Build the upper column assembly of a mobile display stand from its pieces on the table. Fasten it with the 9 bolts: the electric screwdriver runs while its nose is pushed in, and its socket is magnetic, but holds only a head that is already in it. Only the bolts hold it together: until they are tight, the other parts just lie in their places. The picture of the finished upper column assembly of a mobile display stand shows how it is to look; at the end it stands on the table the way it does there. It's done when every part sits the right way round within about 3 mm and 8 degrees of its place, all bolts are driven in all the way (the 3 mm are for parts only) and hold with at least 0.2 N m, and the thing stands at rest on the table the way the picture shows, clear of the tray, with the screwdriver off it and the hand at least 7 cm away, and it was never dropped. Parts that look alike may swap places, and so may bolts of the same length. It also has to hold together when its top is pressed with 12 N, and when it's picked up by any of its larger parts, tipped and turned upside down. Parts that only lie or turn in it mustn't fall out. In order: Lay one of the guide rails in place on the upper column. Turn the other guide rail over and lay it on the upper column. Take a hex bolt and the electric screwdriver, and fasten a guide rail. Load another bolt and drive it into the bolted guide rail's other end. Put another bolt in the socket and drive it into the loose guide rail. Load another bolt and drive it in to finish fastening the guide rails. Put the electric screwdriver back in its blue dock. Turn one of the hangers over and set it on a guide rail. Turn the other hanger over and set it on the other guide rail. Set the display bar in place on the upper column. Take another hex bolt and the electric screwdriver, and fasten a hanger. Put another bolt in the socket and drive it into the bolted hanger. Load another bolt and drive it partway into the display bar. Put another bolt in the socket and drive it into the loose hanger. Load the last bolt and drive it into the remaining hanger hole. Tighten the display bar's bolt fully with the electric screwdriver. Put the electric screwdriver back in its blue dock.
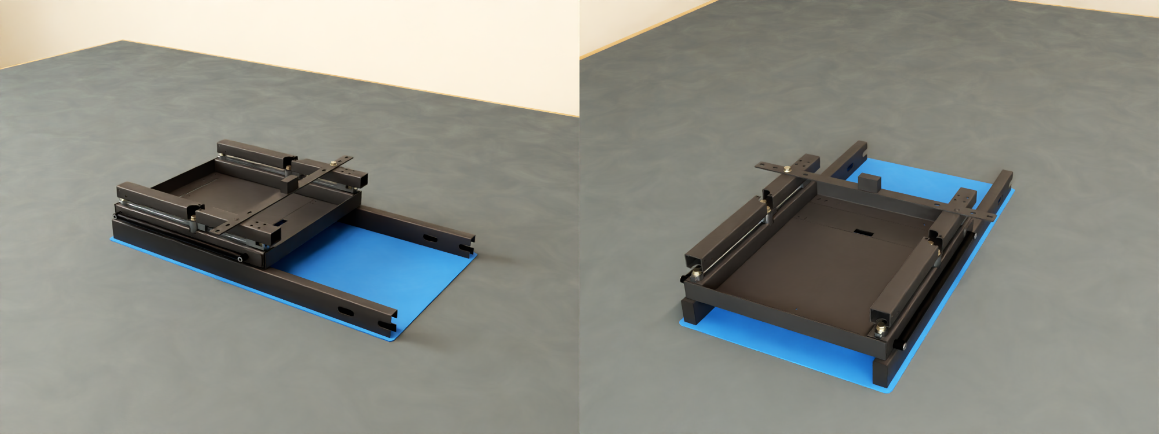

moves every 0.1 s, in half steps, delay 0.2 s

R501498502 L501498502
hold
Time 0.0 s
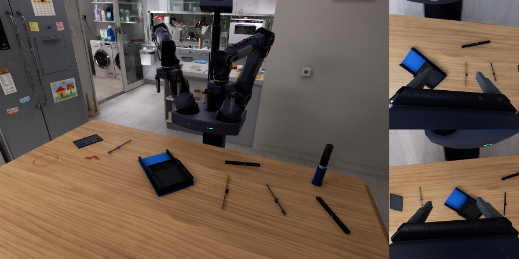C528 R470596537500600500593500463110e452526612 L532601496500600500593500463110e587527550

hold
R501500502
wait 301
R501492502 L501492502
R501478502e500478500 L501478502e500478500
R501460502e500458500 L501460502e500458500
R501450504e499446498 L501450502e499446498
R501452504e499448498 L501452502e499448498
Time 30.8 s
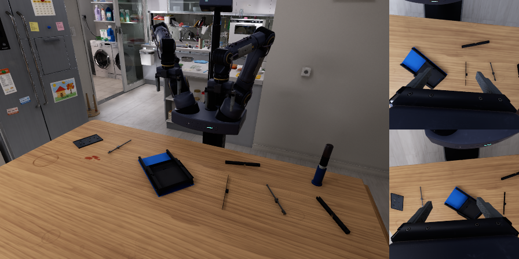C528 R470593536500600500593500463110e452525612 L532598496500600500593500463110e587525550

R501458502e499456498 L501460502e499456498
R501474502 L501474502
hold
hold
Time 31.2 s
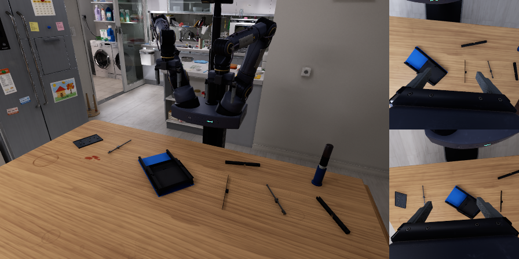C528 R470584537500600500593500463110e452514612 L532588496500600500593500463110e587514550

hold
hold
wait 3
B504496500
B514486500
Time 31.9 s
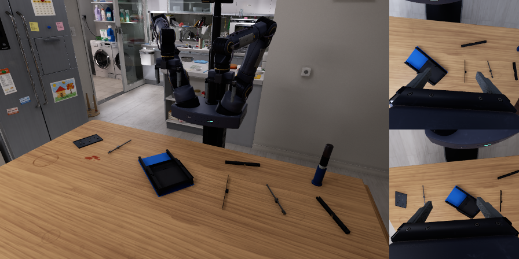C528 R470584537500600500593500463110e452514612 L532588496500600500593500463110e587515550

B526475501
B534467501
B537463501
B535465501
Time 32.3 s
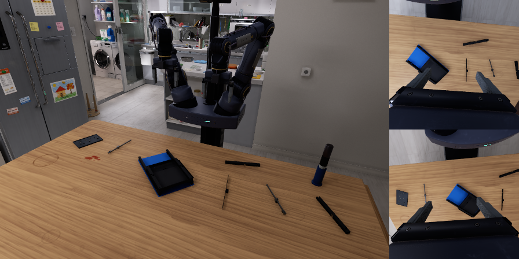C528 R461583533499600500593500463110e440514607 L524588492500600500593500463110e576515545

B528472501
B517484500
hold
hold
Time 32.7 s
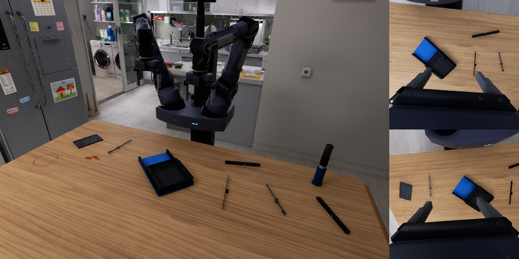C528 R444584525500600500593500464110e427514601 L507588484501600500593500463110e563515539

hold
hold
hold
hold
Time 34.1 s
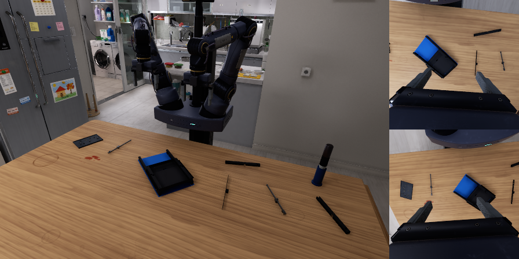C528 R442585525500600500593500463110e425514600 L506588484500600500593500463110e561515538

R438582509498504501460
R436584507498506501460
R436586507500506500460
R438586509500506500468
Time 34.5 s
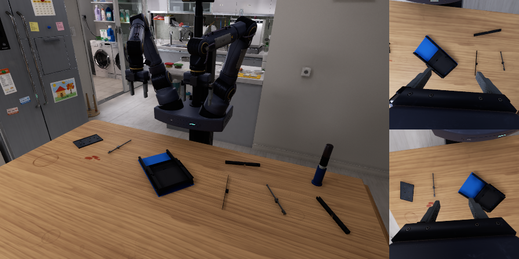C528 R430601526500600500592500460064e424515598 L506588484500600500593500463110e561515538

R441588510
R439586511499506502500
R437586511499506502500
R436584509498506501500
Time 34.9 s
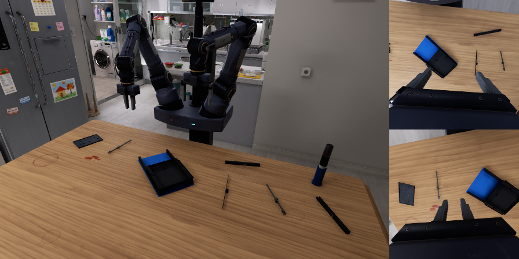C528 R418617527500600500590500457026e421516593 L506588484500600500593500463110e561515538

R437586511500506500500
R439584511500506500500
R440584508498506501500
R446584507
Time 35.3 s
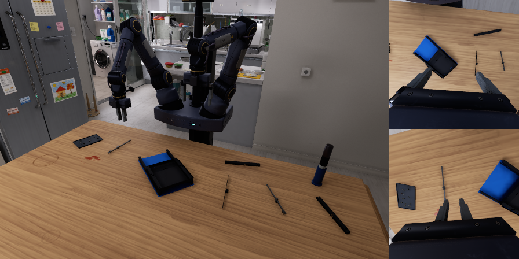C528 R403638529500600500588500453025e413522580 L506588484500600500593500463110e561515539

R458580507501504502500
R473576507
R489568505
R499552502498500501500
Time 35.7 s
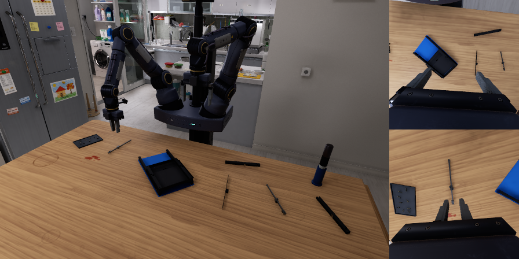C528 R394653530500600500587500450025e407529572 L506588484500600500593500463110e561515539

R500536500
R500518500
R502506501
R502500501
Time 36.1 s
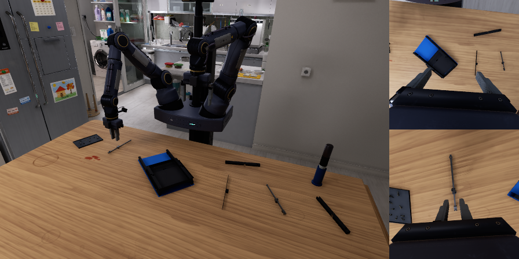C528 R392665530500600500587500450025e403536564 L506588484500600500593500463110e561515539

hold
hold
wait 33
R500506500
R499514498
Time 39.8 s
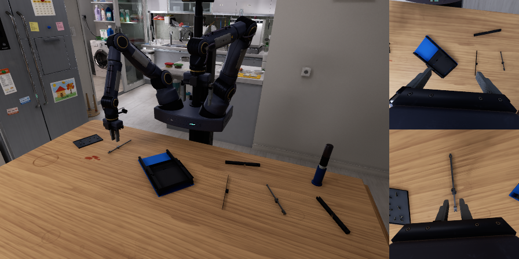C528 R392666530500600500587500450025e402537564 L506588484500600500593500463110e561515539

R499526496
R499534496
R497538497
R497538497
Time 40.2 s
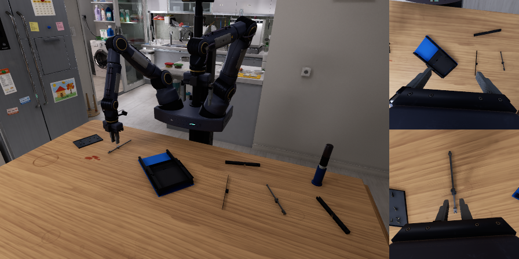C528 R392671529500600500587500450025e401540560 L506588484500600500593500463110e561515539

R498532501
R501526502
R501516502
R502510499
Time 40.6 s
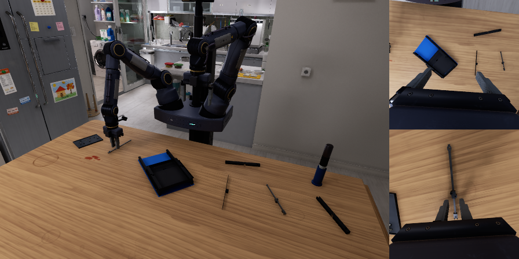C528 R391678529500600500587500450025e399546556 L506588484500600500593500463110e561515539

R500502500
hold
R501498502500500500475
hold
hold
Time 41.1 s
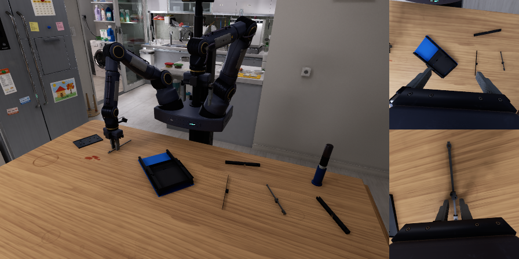C528 R391679529500600500587500450025e399547555 L506588484500600500593500463110e561515539

hold
hold
hold
hold
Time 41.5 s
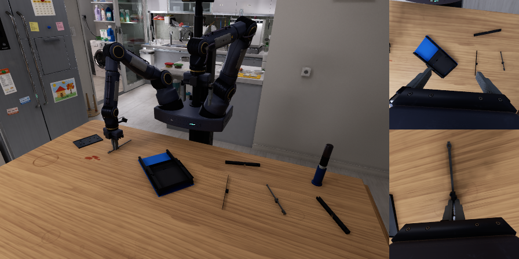C528 R391679529500600500587500450003e399547555 L506588484500600500593500463110e561515539

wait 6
R502496501 L504500501
R502486501 L514506498
R501472502 L529516494
R500450500 L554528485
R502436499500502500500 L573536478
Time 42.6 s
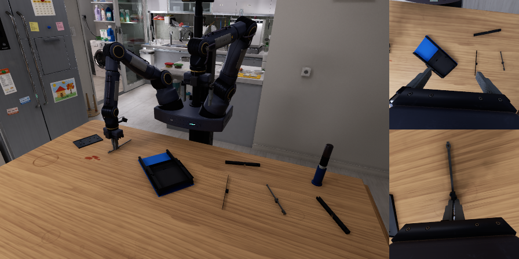C528 R391679529500600500587500450003e399546556 L507589484500600500593500463110e561515539

R509432489500510500500 L586544472
R520436476500522500500 L593550470
R538454456500540500500 L593552470
R552470440500554500500 L593550470
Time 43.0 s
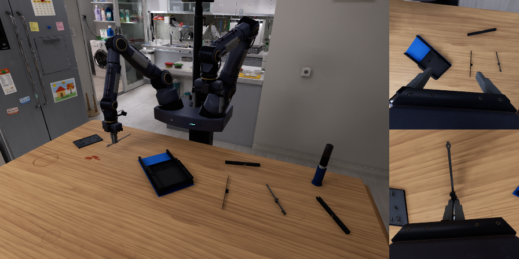C528 R392665527500600499584500446003e404536562 L523597478500600500593500463110e565515540

R569482425500566500500 L595550470
R575488419500574500500 L595550470
R577490417500576500500e568508440 L591548471
R575490417500576500500 L582542473
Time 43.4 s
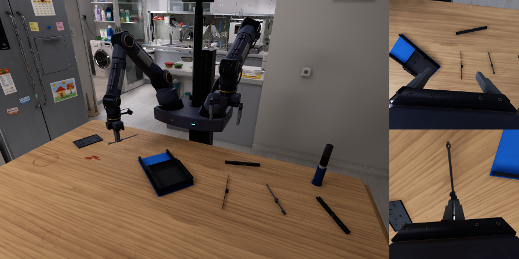C528 R404660514500600500556500417003e417534552 L542608472500600501593500463110e567516538

R573490418500576500500 L561532481
R573492418500576500500 L540522489
R573492418498576501500 L518510497
R575492419498576501500
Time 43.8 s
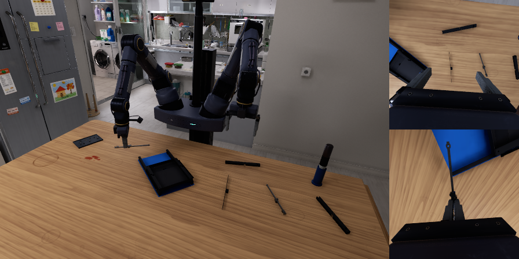C528 R418658498500600500511500401003e428536544 L556616467500600501593500463110e567518534

R576492421498576501500
R574492422500576500500
R572494422500574500500
R569496427498572501500
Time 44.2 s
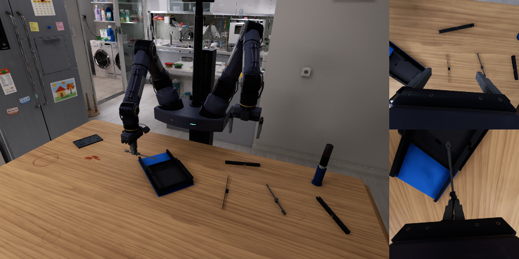C528 R433657481500600500458500409003e445541535 L558618466500600500593500463110e568518533

R560506438498560501500
R542520455498544501500
R522536475500526500500 L499498502
R509544489499512498500
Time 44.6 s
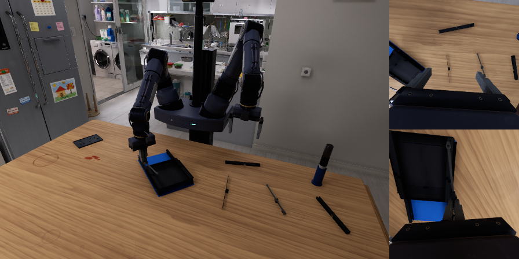C528 R448656466500600501420500441003e459551528 L559618466500600500593500463110e568518533

R502538499
R499526502
R499512502498500501500
hold
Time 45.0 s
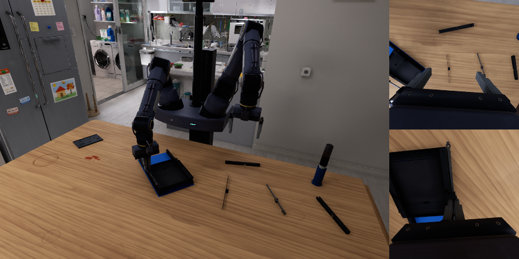C528 R451665462500600501413501451003e462559524 L558618466500600500593500463110e568518533

hold
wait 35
R501498504
R504500505
R506502507
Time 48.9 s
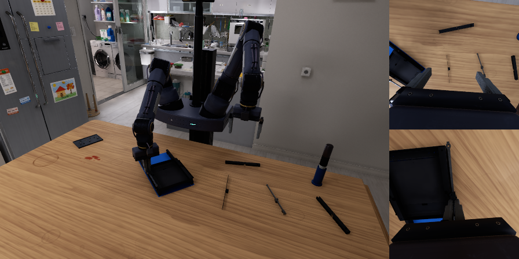C528 R451666462500600500413500451003e462560524 L558618466500600500593500463110e568518533

R511504509
R511506511
R510508512
R507508509
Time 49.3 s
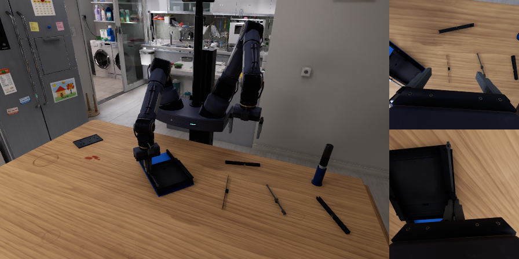C528 R453667463500600500413500451003e463559524 L558618466500600500593500463110e568518533

R503506503
R501502502
hold
hold
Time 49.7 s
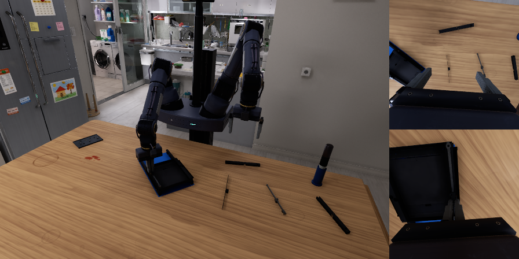C528 R454669464500600500413500451003e464560524 L558618466500600500593500463110e568518533

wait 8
R501502502
hold
R501504504
R499502504
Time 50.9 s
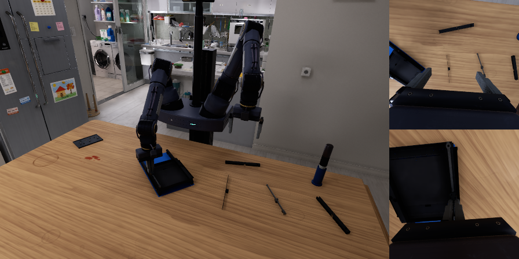C528 R454670464500600500413500451003e464560524 L558618466500600500593500463110e568518533

R499504504
R499504502
R499498502
hold
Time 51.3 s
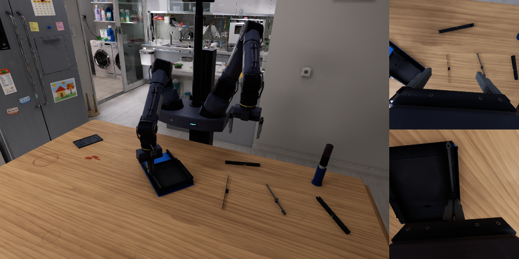C528 R454670464500600500413500451003e464561523 L558618466500600500593500463110e568518533

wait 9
R501498502500500500518
hold
hold
hold
R499498502
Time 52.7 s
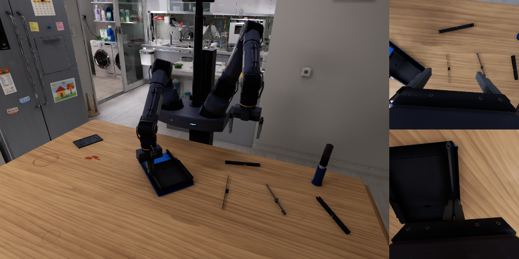C528 R454670464500600500413500451003e464560523 L558618466500600500593500463110e568518533

hold
hold
hold
hold
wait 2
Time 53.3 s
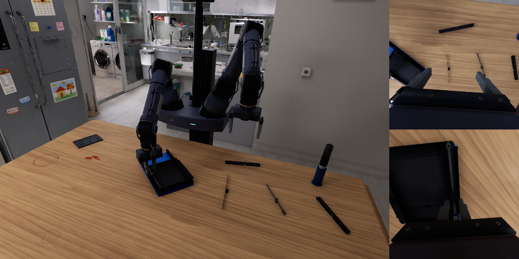C528 R454670464500600500413500451021e464560523 L558618466500600500593500463110e568518533

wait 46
L499498502500500500460
R499492502 L503504497500498500460
R499482502 L513510488500494500460
R499464502 L528524474500488500500
R499448502 L542538457500484500500
R492438510500496500500 L554550446500480500460
R485436523500488500500 L558556438498476499460
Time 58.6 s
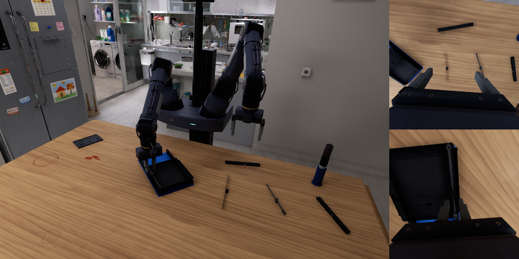C528 R454667464500600500413500451021e464558525 L561620463500600501594500467097e567519530

R474436540500474500500 L561558435498476499460
R462440556500462500500 L563558435498476501471
R453444571500452500500 L563558435498476501500
R451446578502448499500 L561556435498474499500
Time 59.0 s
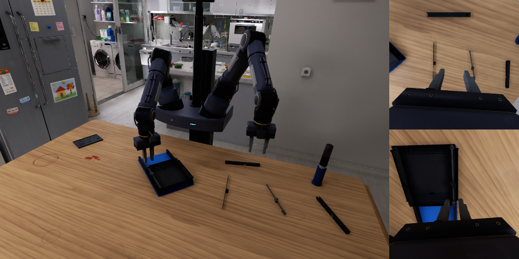C528 R450652470500600500420500441021e460544533 L575633448500600501599500484033e568531511

R448448581502444499500 L559556436499474498500
R445452579502446499500 L560554438500476500500
R444452582500444500500 L553558444498480501500
R446450581500446500500 L540558456498484499500
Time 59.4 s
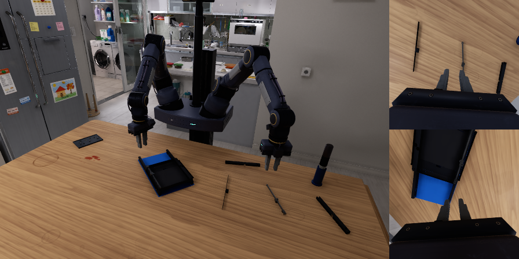C528 R441643483500600500443500418021e453533542 L586644436500600501600500500025e570542501

R448450581500446500500 L524558473498488499500
R446448581502446501500 L513560486
R446450583502444501500 L505550495
R448452583502444499500 L501536498
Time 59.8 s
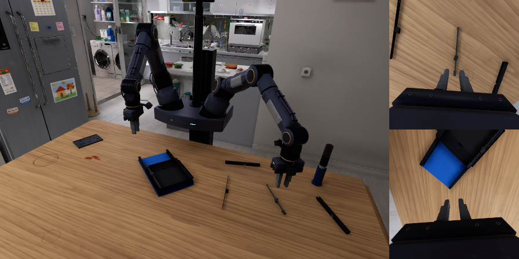C528 R430633499500600499479499402021e441522558 L595657427500600501599500512025e573559491

R448456576500448500500 L501518502
R449458572500452500500
R460466557502462499500 L499500502
R472474543502472499500
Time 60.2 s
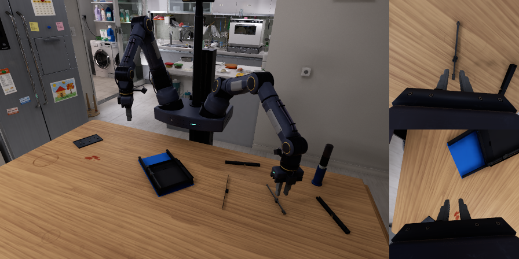C528 R418622518500600499523499403021e430515581 L596665426500600500599500513025e574565489

R486484525502484501500
R494494510501494502500
hold
hold
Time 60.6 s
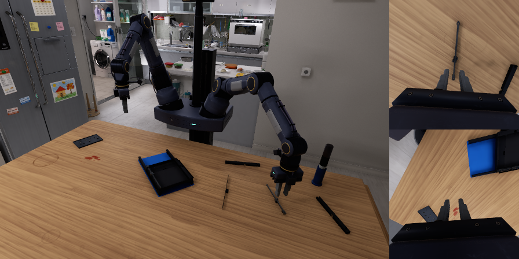C528 R413617525500600500540500408021e428514588 L596666426500600500599500513025e574565489

hold
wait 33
L499504498
L501514496
L502526491500498500500
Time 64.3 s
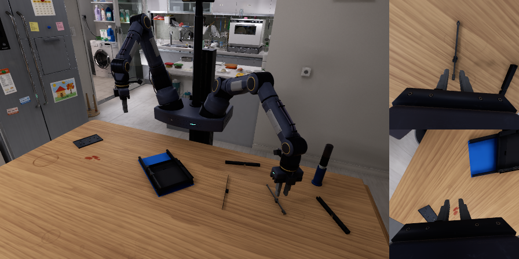C528 R413618525499600500540500408021e428514588 L596666426500600500599500513025e574565489

L501534489
L501540489
L502542493
L501536498
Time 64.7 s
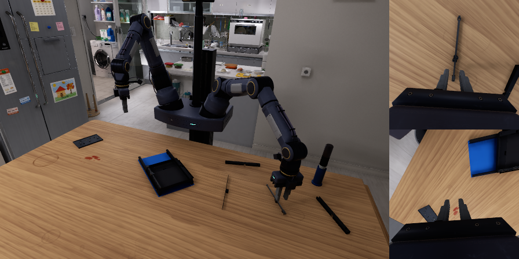C528 R413618525499600500540500408021e428514588 L596671424500600501599500514025e574570487

L501526502
L501514502
L499508504
L499502502
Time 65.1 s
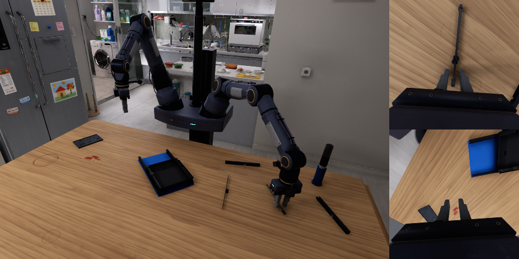C528 R413618525499600500540500408021e428514588 L597679423500600500599500514025e575578485

hold
L499496502500500500475
hold
hold
hold
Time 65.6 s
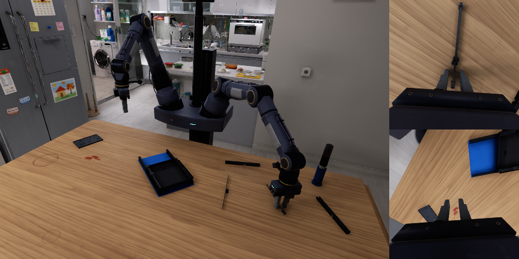C528 R413618525499600500540500408021e428514588 L597680423500600501599500514025e575578485

hold
hold
hold
hold
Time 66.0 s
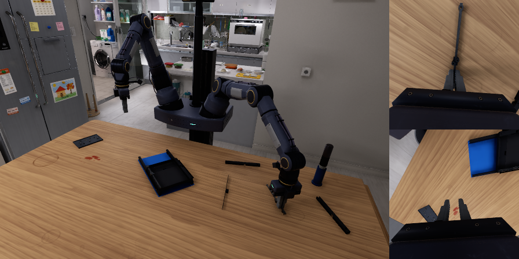C528 R413618525499600500540500408021e428514588 L597680423500600501599500514003e575578485

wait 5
R501500502499498496504 L501494502
R507502496493494489500 L500484500
R518504489486488479500 L500466500
R532508481477480463500 L499442502
R544510473470474450500 L495426505500498500500
R549508468462470444500 L483424513505490503500
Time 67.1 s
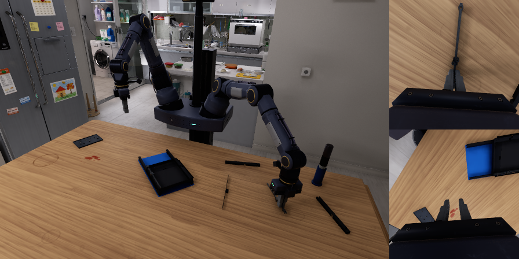C528 R415618523507600495543493410025e427514589 L597677423500600501599500514003e575576486

R553504467459468441500 L465432524511478509500
R553502467454468438500 L441444541517464516500
R553502467450470439500 L422456557522452521500
R551500465445476443500 L408464565526444526500
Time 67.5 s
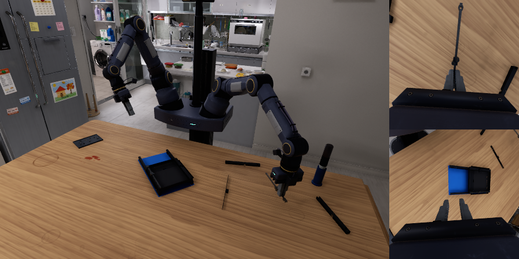C528 R425620517545587478551455426025e419518585 L593663425497600503598502521003e573565488

R551498465443480443500 L401464569528440527500
R547496466441484444500 L398464567531438529500
R545496469441486446500 L398466565533438528500
R546496471448490454500 L400468565534440526500
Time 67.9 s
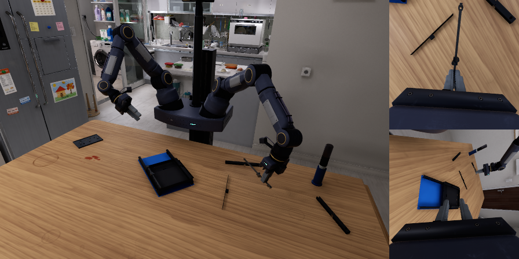C528 R436620510579550465535416459025e405529575 L576655437477596515582510557003e571556492

R551496474461492463500 L402468564539444522500
R556498478475494476500 L403464568547446520500
R551500482489498489500 L405464568551452519500
R542498486 L403464568555454518500
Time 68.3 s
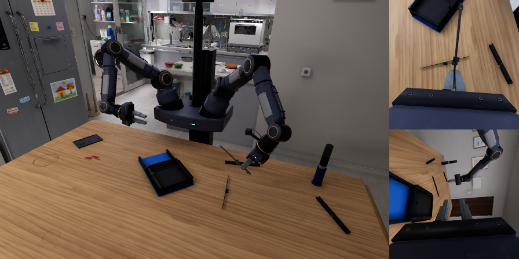C528 R447620502593504462503400497025e390551563 L553647452451584524545501589003e569547497

R527498493 L403464568555456518500
R513498496 L402462566557454518500
R504500501498500501500 L407464563556458516500
R501500502 L405464563560462515500
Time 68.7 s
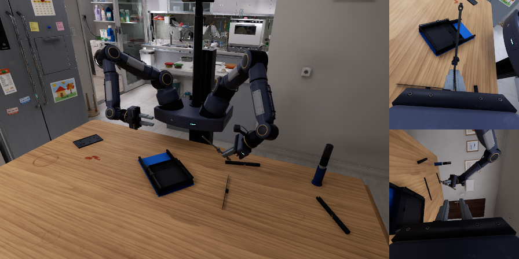C528 R455619500593500463500400500025e391552560 L533640466432565533515468594003e566543499

R499500502500500500500 L405464563563468512500
R499498502 L409462562565476511500
L408462565570480512500
L406462565570482512500
